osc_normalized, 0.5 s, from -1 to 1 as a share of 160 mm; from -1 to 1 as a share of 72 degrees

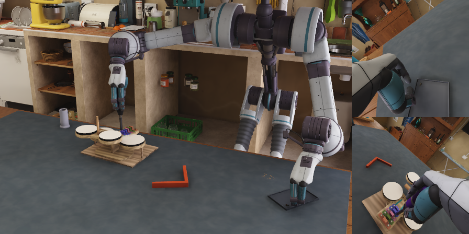R 644 -457 957, 1 2 -100, 94 35 1, 24, tips 22 36 153, 33 80 154, 9 82 154. L 793 325 788, 0 0 -100, -100 -3 0, 3, tips 24 -42 133, 27 -75 136, 8 -54 93. Base. Camera 2017 472 1547, -84 -41 -37, -44 90 0

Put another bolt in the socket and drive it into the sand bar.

[-0.024, 0.000, -0.009, 0.000, 0.000, 0.000, 0.84, 0.000, 0.000, 0.000, 0.000, 0.000, 0.000, 0.000, 0.000, 0.000, 0.000, 0.000, 0.000, 0.000, 0.000, 0.000, 0.96, 0.000, 0.000, 0.000, 0.000, 0.000, 0.000, 0.000, 0.000, 0.000, 0.000, 0.000, 0.000]
